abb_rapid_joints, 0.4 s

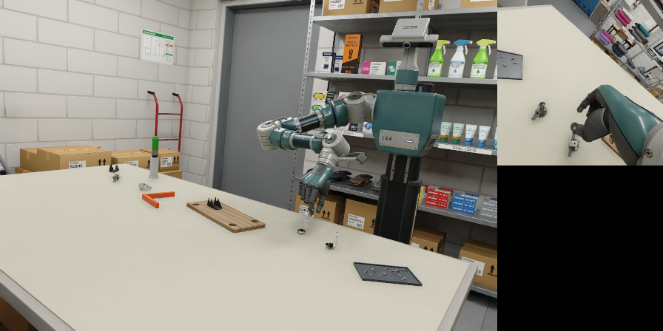R joints 54 50 -76 131 26 -87 81, 449 -99 101, 1 0 -100, 100 -7 1, 12, tips 15 28 125, 15 66 126, 6 43 73, -10 40 65, -21 39 59. Torso joints 679. Base. Camera 1481 394 420, -79 -58 -18, -60 79 9
MoveAbsJ [54.1,50.0,-76.5,130.7,26.5,-87.4,81.0], vmax, fine, tool0;
g_MoveTo 12.0;
Set_thumb [14.7,27.6,124.6];
Set_index [15.3,66.3,125.6];
Set_middle [6.5,42.9,72.8];
Set_ring [-9.7,40.1,65.4];
Set_little [-21.0,39.2,59.1];
Set_torso [678.7];
Set_base [0.0,0.0,0.0];

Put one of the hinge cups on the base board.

MoveAbsJ [55.9,37.4,-78.7,128.1,25.1,-95.5,83.9], vmax, fine, tool0;
g_MoveTo 11.8;
Set_thumb [14.9,27.7,123.9];
Set_index [15.3,66.1,125.3];
Set_middle [6.5,43.9,74.5];
Set_ring [-9.7,40.2,65.7];
Set_little [-20.7,39.3,58.9];
Set_torso [677.6];
